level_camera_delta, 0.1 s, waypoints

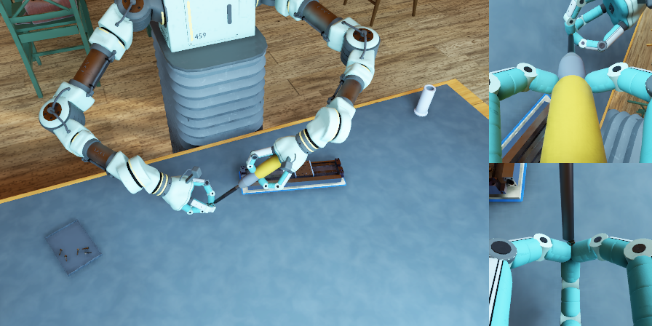R -89 931 705, 76 64 8, -23 38 -90, 0, tips 0 -8 133, 7 4 133, -7 4 133. L 29 829 726, -75 65 -10, -65 -76 -7, 24, tips 0 23 132, 18 -10 132, -14 -9 132. Base. Camera 986, 0 73 68, 100 0 0

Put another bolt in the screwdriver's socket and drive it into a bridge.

R502500501500500500500t500503497i494497496m506497496 L500500500500500500485t501484488i480518480m509506494 B500500500
